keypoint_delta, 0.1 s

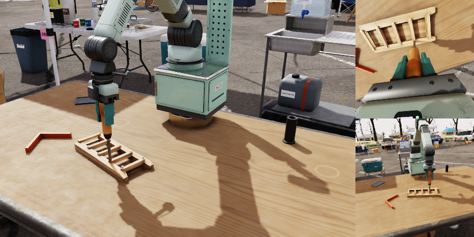R -230 431 978, -2 100 -3, 69 0 -73, 34. Camera 616, 0 40 92, 100 0 0

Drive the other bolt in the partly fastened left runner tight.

R501505501521500473475500523
